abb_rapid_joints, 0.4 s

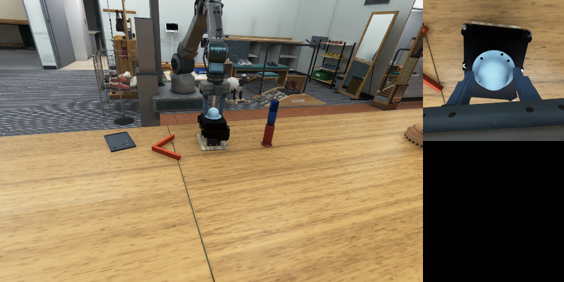R joints 68 33 -27 97 18 54 -15, 89 -528 144, 0 0 -100, 100 7 0, 58. Torso joints 453. Base. Camera -184 -1333 458, 28 84 -47, 95 -29 6
MoveAbsJ [67.7,33.4,-26.6,96.6,18.0,54.2,-15.4], vmax, fine, tool0;
g_MoveTo 57.9;
Set_torso [453.4];
Set_base [0.0,0.0,0.0];

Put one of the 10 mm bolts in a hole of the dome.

MoveAbsJ [67.3,32.1,-27.1,95.6,17.3,56.3,-14.8], vmax, fine, tool0;
Set_base [0.1,0.0,0.0];
